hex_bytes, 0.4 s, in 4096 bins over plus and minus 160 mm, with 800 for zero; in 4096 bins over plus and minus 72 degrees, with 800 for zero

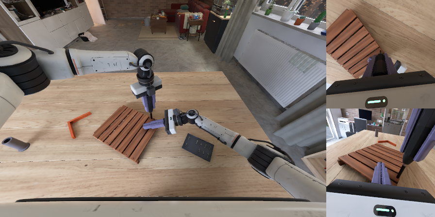R -96 528 315, -95 33 -2, -3 -1 100, 2. L -70 442 379, 0 100 0, 82 0 57, 29. Base. Head 0 50. Camera 579, 0 77 64, 100 0 0

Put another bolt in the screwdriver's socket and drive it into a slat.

800800800800800800FFF7FF7FE6EB800800800FFF800800800800800
